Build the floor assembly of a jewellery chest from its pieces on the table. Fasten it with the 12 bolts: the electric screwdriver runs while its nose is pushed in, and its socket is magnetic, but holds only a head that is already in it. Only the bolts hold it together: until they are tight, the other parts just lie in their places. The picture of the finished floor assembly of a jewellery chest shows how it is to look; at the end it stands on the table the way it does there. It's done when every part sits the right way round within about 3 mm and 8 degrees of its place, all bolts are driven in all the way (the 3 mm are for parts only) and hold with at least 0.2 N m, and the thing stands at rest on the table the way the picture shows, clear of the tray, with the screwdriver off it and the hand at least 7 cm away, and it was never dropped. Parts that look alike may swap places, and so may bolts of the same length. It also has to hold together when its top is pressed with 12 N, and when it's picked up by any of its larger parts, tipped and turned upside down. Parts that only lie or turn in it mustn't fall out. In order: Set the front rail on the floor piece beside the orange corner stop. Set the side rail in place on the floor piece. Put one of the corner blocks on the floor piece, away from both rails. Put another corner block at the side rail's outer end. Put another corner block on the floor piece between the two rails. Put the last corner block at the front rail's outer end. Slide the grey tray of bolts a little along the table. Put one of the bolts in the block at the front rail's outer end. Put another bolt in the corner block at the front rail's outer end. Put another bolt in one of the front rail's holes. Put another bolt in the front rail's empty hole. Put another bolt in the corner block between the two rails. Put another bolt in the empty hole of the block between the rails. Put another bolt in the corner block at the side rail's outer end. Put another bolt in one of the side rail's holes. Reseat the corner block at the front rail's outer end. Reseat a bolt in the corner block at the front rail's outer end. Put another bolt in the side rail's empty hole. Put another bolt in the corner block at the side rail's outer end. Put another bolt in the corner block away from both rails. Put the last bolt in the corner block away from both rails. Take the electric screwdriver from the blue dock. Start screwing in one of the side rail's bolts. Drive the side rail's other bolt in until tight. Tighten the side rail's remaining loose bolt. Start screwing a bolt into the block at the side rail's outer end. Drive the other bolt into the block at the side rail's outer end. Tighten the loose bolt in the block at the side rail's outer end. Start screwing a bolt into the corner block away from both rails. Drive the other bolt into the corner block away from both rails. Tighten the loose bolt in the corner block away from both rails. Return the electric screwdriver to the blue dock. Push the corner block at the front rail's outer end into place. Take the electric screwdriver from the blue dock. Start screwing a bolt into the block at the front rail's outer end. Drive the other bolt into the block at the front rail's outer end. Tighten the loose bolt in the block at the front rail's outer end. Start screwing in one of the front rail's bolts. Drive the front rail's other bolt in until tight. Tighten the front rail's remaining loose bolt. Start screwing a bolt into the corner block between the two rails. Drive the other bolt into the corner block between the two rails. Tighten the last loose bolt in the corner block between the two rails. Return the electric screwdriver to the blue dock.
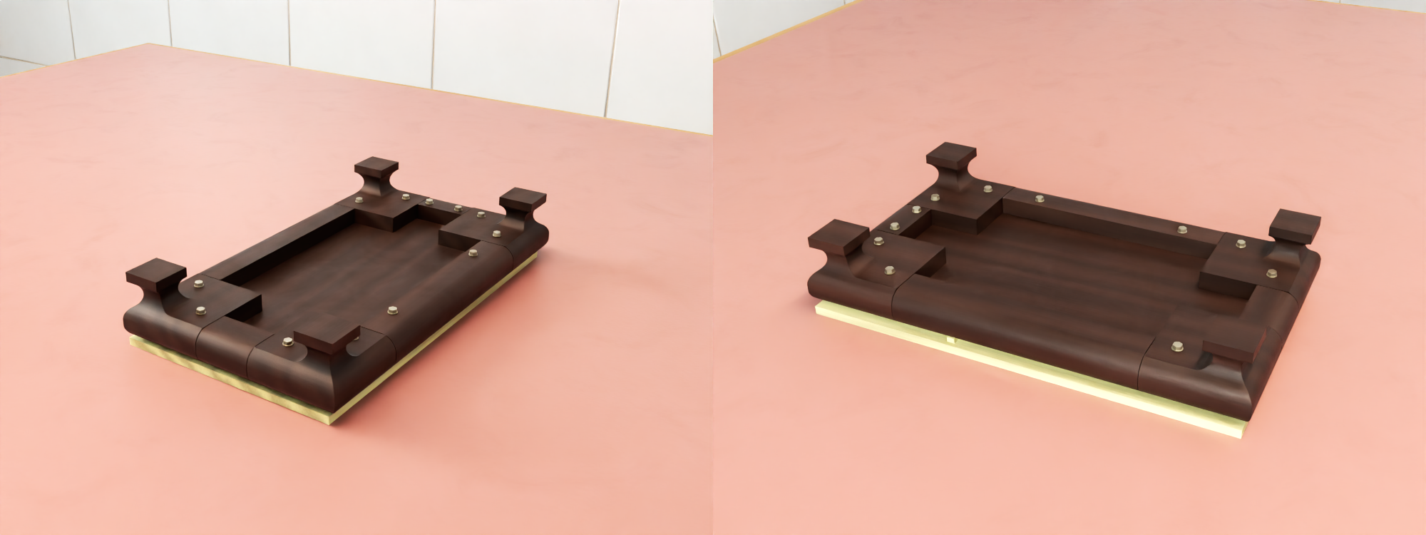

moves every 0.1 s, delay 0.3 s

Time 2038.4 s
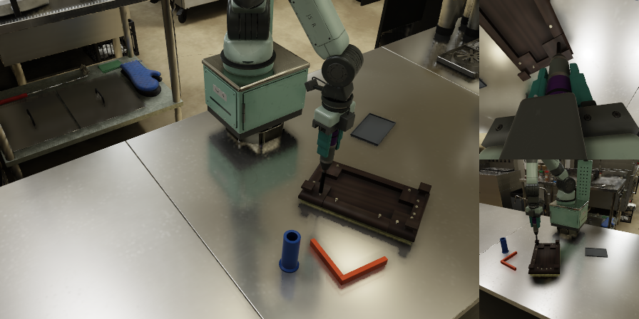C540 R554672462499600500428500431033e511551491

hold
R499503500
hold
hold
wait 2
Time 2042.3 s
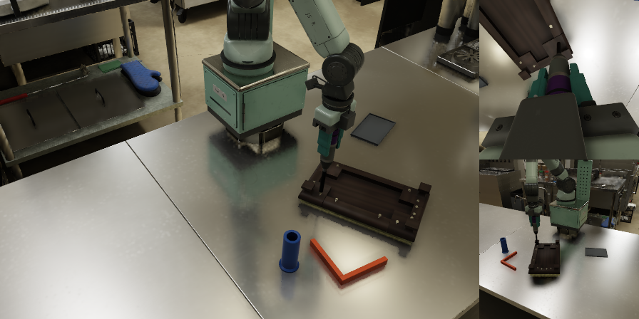C540 R554670462500600501428500431033e510550491

R500491499501500499500
R500492498
R501493498
R500495499
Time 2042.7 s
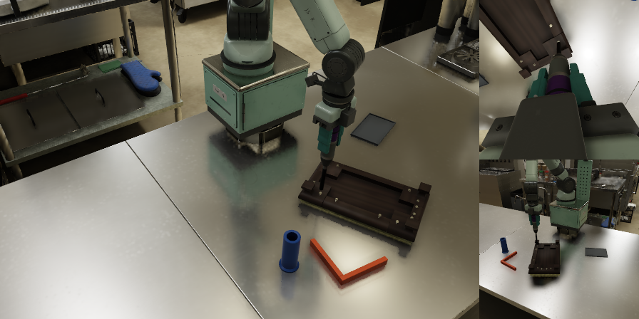C540 R554667461500600502428502431033e508549493

hold
R500499500501500500500
hold
hold
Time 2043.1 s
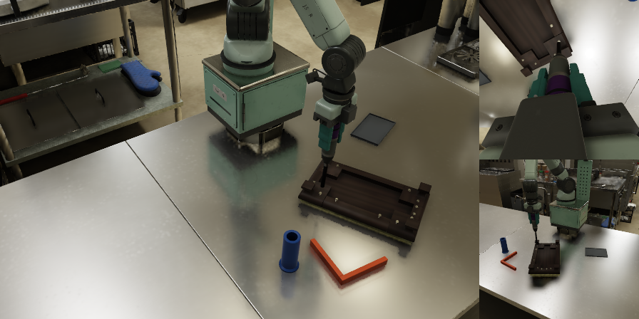C540 R554665461501600502428502431033e508549494

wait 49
R500501500
R499503500
R499506501
R499508501
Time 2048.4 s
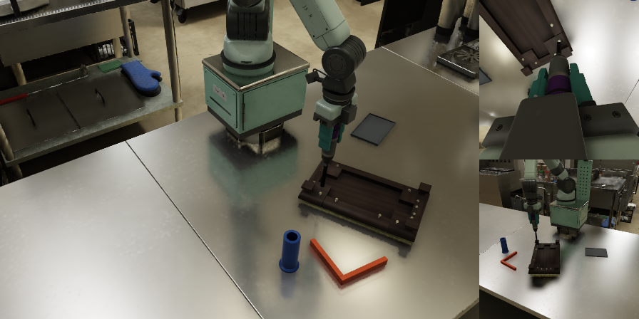C540 R554666461501600503428502431033e508549493

R499507500
R500504500499500500500
R500502501
hold
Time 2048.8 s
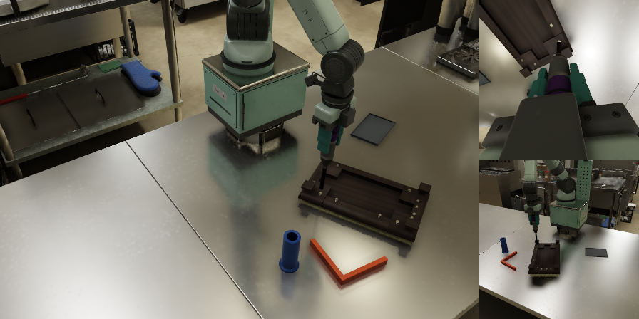C540 R554669461501600503428502431033e508550491

R500500500
R501500500499500500500
hold
R501500501
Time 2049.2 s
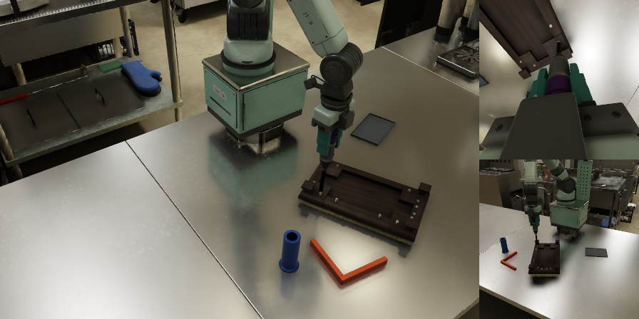C540 R554670461501600502428502431033e509550491

hold
R500500501
R500500501499500501500
R500501501
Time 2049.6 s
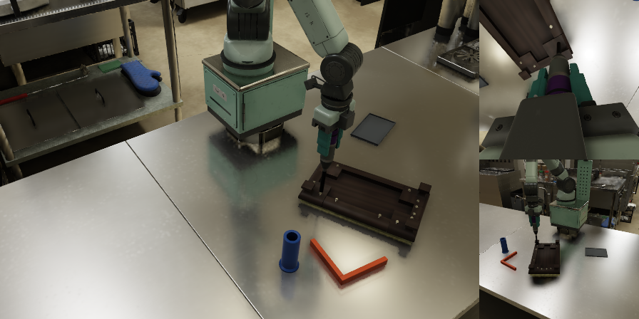C540 R554670462501600501428501431033e510550492

R500501501
R500502501
R500502500
R500503500
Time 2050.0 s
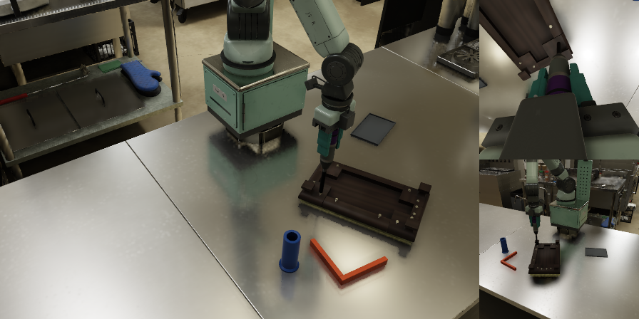C540 R554671462500600500428500431033e511550492

R500502500
R500501500
R500501500
hold
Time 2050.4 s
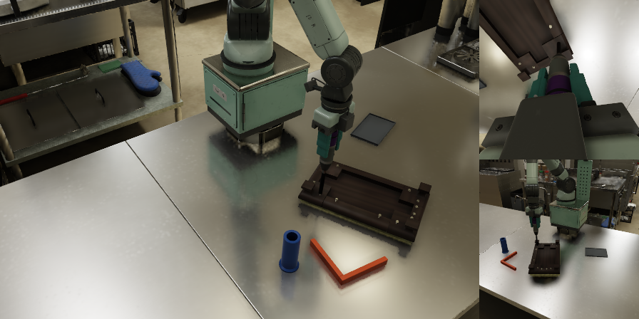C540 R554672462500600500428500431033e511551491

hold
R500502500
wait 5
R500502501
hold
hold
hold
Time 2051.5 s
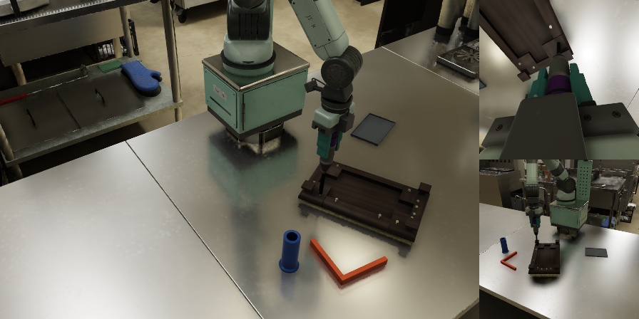C540 R554672462500600500428500431033e511551491

hold
hold
hold
hold
hold
R500502500
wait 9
R500501500
R500500500
R500498500
R500496500
R500495500
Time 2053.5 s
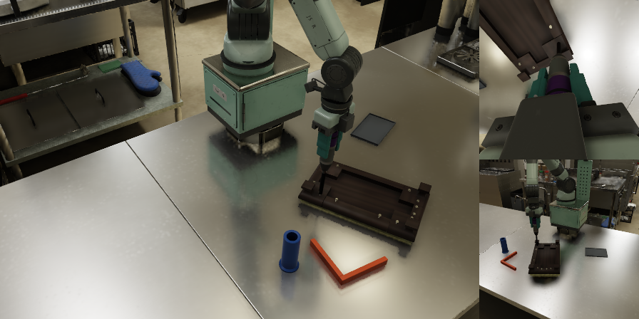C540 R554672462500600500428500431033e511551491

R500494499
R500496499
R500498499
R500499499501500500500
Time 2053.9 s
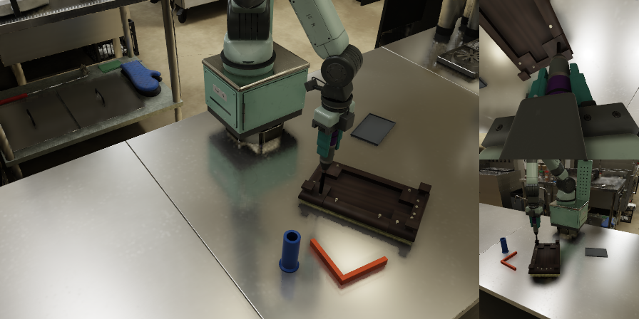C540 R554671462500600500428500431033e511550492

R500499499
hold
hold
R499497500
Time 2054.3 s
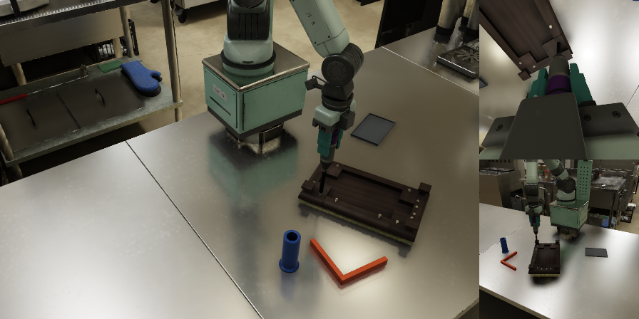C540 R554671461500600501428500431033e510551491

R499495500
R500494500
R500493499500500499500
R500492499
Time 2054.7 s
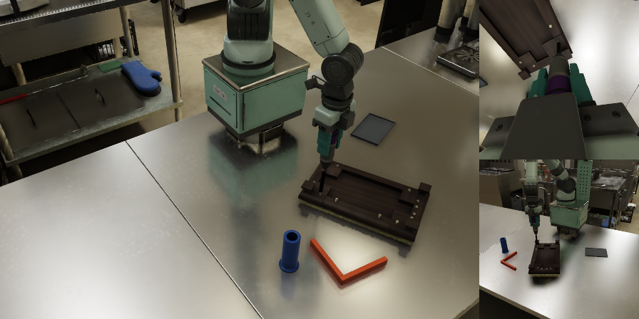C540 R554669461500600501428500431033e510550492

R500492499501500500500
R500493498
R501495498
R501497499
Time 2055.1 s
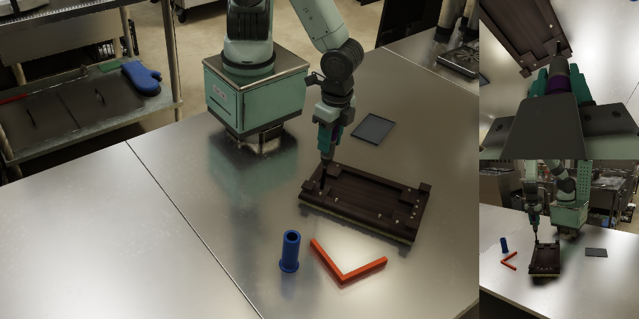C540 R554667461500600502428501431033e509549493

hold
hold
hold
hold
hold
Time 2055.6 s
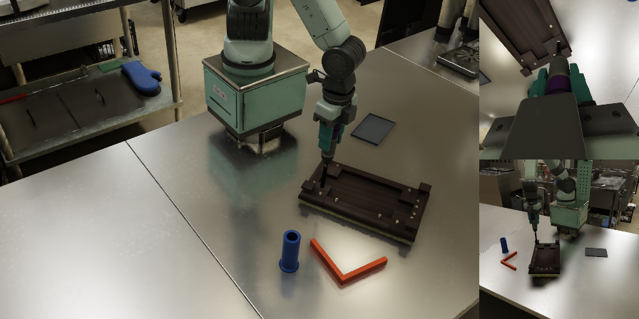C540 R554666461500600502428501431033e508549494

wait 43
R499502501
R499505501
R500507501
R500507501
R500506501
R500504500
hold
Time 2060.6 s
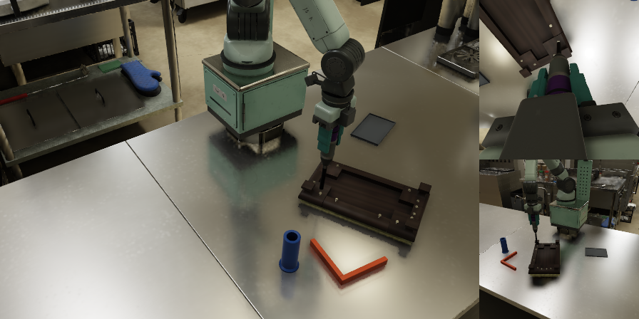C540 R554668461500600502428502431033e509550492

R500500500
R500500501
R501500501499500500500
hold
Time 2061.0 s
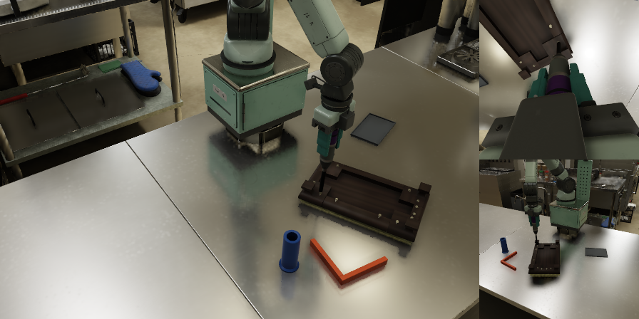C540 R554670461500600502428501431033e510550491

R500500501
hold
hold
R500500501499500500500
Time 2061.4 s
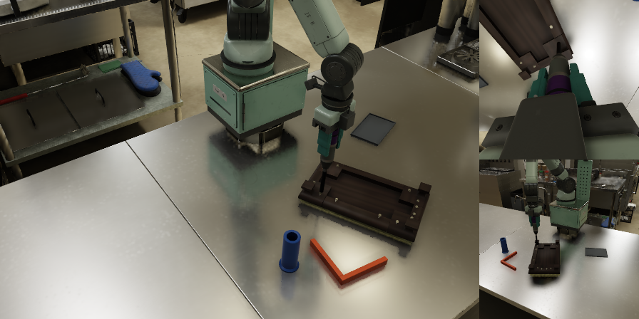C540 R554670462500600501428501431033e510550492

R500501501
R500502501
R500502500
R500502500e499503497
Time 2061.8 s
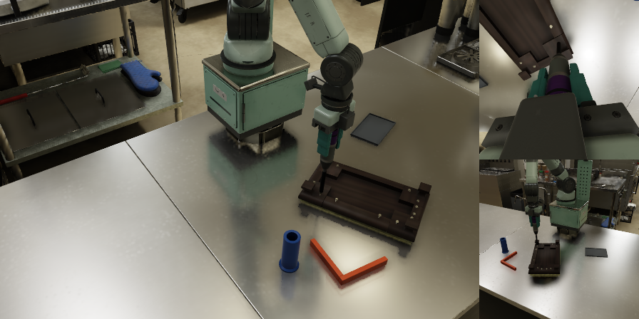C540 R554671462500600500428500431033e511550492

R500502500
R500502500
hold
R500502500
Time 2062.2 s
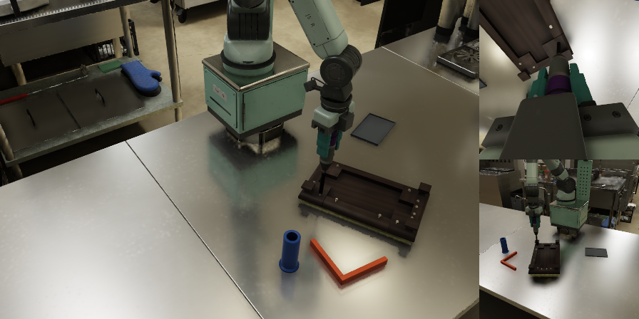C540 R554672462500600500428500431033e511551491

hold
hold
hold
hold
hold
R500502500
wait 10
R500502500
hold
hold
R500503500
hold
hold
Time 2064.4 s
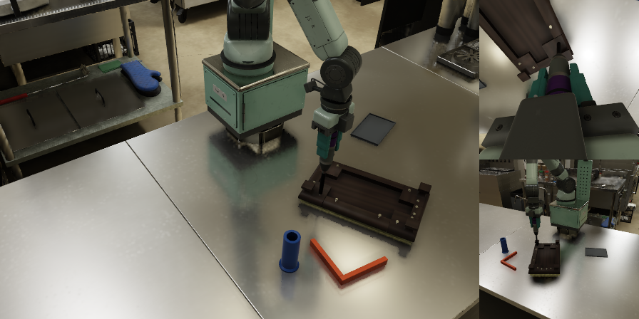C540 R554673462500600500428500431033e511551491

hold
hold
hold
hold
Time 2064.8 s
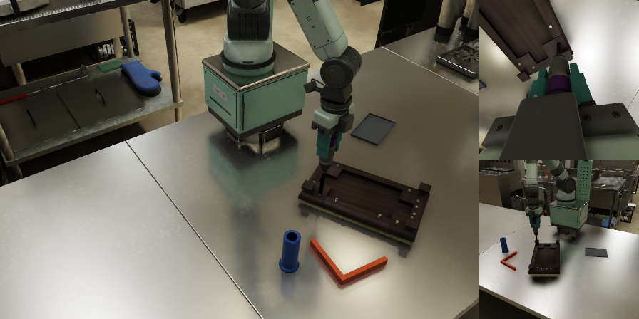C540 R554673462500600500428500431033e511551491

R500501501
R500500501
R500499500
R500497500500500500500
